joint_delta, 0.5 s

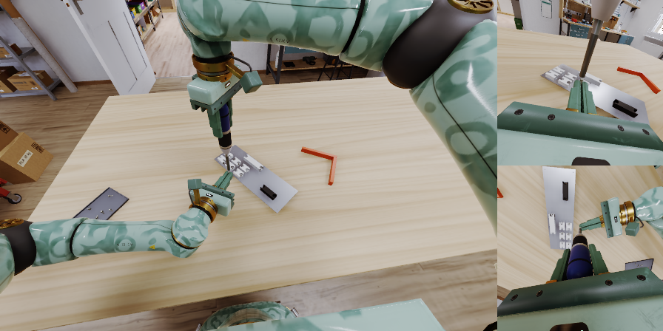R joints 115 8 -92 80 140 -113 53, 514 11 255, 1 0 -100, -83 56 -1, 33. L joints 64 33 -102 116 -16 -72 -62, 503 16 73, 86 -46 -21, -47 -88 0, 2. Torso joints 251. Base. Camera 179 -9 520, 62 -8 -78, -12 -99 0

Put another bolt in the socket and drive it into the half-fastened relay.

R498502494508495510518490 L500502500502499500500498 B500500500
